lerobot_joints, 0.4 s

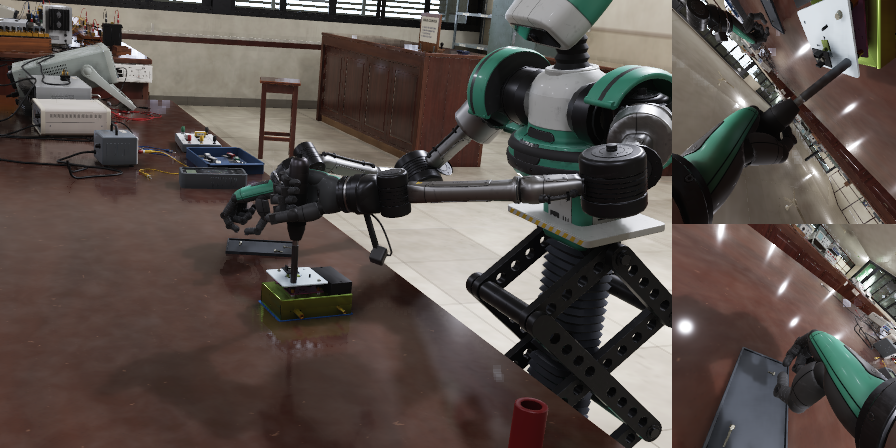R joints 31 32 -20 94 5 -70 50, 619 -318 23, 17 -3 -99, 87 -46 16, 2, tips 18 34 107, 18 59 108, 6 43 74, -10 40 66, -21 39 59. L joints 85 47 -89 89 -4 0 -9, 706 104 194, 99 -9 -12, 10 98 14, 0, tips 35 -64 103, 20 -39 66, 5 -38 66, -10 -34 61, -22 -33 59. Torso joints 211. Base. Camera 1105 1400 540, -37 -89 -26, -93 36 8
{"right_j1.pos": 31.3, "right_j2.pos": 32.1, "right_j3.pos": -19.7, "right_j4.pos": 94.1, "right_j5.pos": 4.9, "right_j6.pos": -70.0, "right_j7.pos": 50.1, "right_grip.pos": 2, "right_thumb_x.pos": 17.6, "right_thumb_y.pos": 34.4, "right_thumb_z.pos": 106.7, "right_index_x.pos": 18.1, "right_index_y.pos": 59.5, "right_index_z.pos": 108.0, "right_middle_x.pos": 6.4, "right_middle_y.pos": 43.0, "right_middle_z.pos": 74.3, "right_ring_x.pos": -9.8, "right_ring_y.pos": 40.3, "right_ring_z.pos": 65.9, "right_little_x.pos": -20.9, "right_little_y.pos": 38.7, "right_little_z.pos": 59.4, "left_j1.pos": 84.5, "left_j2.pos": 47.4, "left_j3.pos": -89.1, "left_j4.pos": 89.0, "left_j5.pos": -3.6, "left_j6.pos": 0.0, "left_j7.pos": -9.0, "left_grip.pos": 0, "left_thumb_x.pos": 34.9, "left_thumb_y.pos": -64.4, "left_thumb_z.pos": 102.7, "left_index_x.pos": 20.1, "left_index_y.pos": -39.4, "left_index_z.pos": 65.7, "left_middle_x.pos": 5.2, "left_middle_y.pos": -38.2, "left_middle_z.pos": 66.2, "left_ring_x.pos": -9.6, "left_ring_y.pos": -34.3, "left_ring_z.pos": 61.4, "left_little_x.pos": -22.3, "left_little_y.pos": -32.6, "left_little_z.pos": 58.5, "t1.pos": 210.7, "forward.pos": 0.0, "left.pos": 0.0, "turn_left.pos": 0.0}

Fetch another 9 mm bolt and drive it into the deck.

{"right_j1.pos": 31.4, "right_j2.pos": 32.0, "right_j3.pos": -19.7, "right_j4.pos": 93.9, "right_j5.pos": 4.9, "right_j6.pos": -70.0, "right_j7.pos": 50.1, "right_grip.pos": 2, "right_thumb_x.pos": 17.7, "right_thumb_y.pos": 34.3, "right_thumb_z.pos": 106.7, "right_index_x.pos": 18.0, "right_index_y.pos": 59.1, "right_index_z.pos": 107.9, "right_middle_x.pos": 6.3, "right_middle_y.pos": 43.2, "right_middle_z.pos": 74.6, "right_ring_x.pos": -9.9, "right_ring_y.pos": 40.3, "right_ring_z.pos": 66.1, "right_little_x.pos": -20.6, "right_little_y.pos": 38.8, "right_little_z.pos": 59.4, "left_j1.pos": 82.6, "left_j2.pos": 47.2, "left_j3.pos": -87.3, "left_j4.pos": 88.7, "left_j5.pos": -4.4, "left_j6.pos": 0.1, "left_j7.pos": -9.7, "left_grip.pos": 0, "left_thumb_x.pos": 34.4, "left_thumb_y.pos": -65.4, "left_thumb_z.pos": 102.1, "left_index_x.pos": 21.2, "left_index_y.pos": -45.4, "left_index_z.pos": 57.7, "left_middle_x.pos": 4.8, "left_middle_y.pos": -46.0, "left_middle_z.pos": 60.0, "left_ring_x.pos": -10.0, "left_ring_y.pos": -41.4, "left_ring_z.pos": 54.4, "left_little_x.pos": -22.3, "left_little_y.pos": -39.7, "left_little_z.pos": 48.7, "t1.pos": 210.4, "forward.pos": -0.1, "left.pos": 0.0, "turn_left.pos": 0.0}
